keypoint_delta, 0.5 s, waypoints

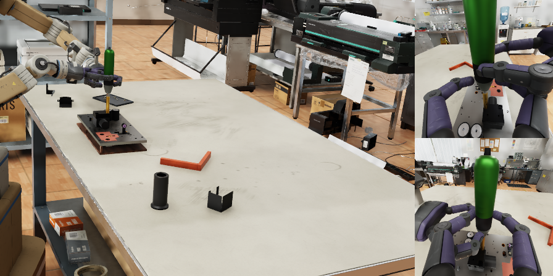R -300 482 1950, 84 18 51, 52 0 -85, 27, tips 0 -21 145, 0 22 146. L -292 517 1951, 51 18 -84, -86 0 -51, 34, tips 0 27 130, 0 -24 131. Base. Camera 1457, 3 33 94, 100 -8 0

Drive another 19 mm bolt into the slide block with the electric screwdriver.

R501483501508500487492500512t500526489i500459476 L474497547488501493511501506t500506500i500492500
